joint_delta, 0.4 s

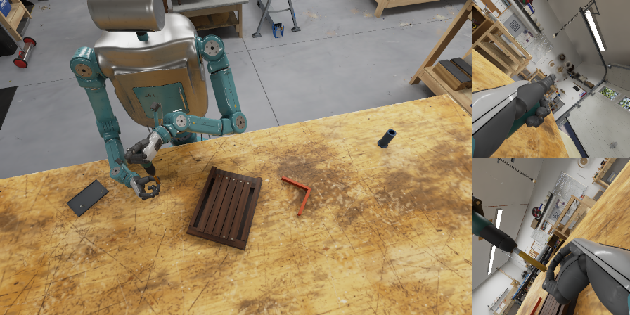R joints 16 10 -19 91 115 -34 -2, 514 -18 145, 1 98 21, 100 -1 1, 0, tips 18 40 106, 20 52 108, 7 45 63. L joints 49 13 -47 119 4 -44 123, 523 -86 362, 21 -98 5, -98 -21 -4, 0, tips 65 -95 80, 22 -33 67, 5 -29 63. Torso joints 255. Base. Camera 965 223 961, -54 6 -84, 14 99 -3

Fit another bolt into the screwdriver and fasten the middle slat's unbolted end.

R482492502520488531496500t500505497i501495497m500500500 L502501499501502496499500t500499500i501497495m500494494
